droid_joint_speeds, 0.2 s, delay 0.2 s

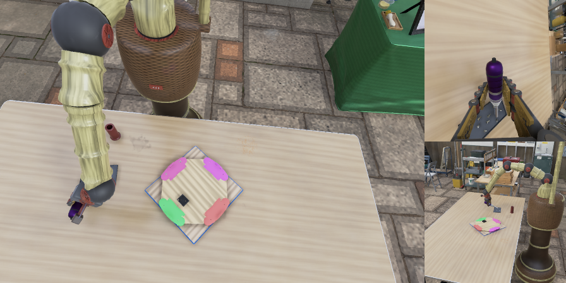R joints 4 64 14 71 -58 43 -129, 719 -208 70, 2 -58 -82, -14 -81 57, 34. Torso joints 359. Base. Camera 858 241 959, -45 4 -89, -7 99 8

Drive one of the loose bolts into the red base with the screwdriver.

[-0.01, 0.02, 0.00, -0.03, 0.01, 0.01, 0.00, 0.84, 0.000, 0.000, 0.000, 0.00]
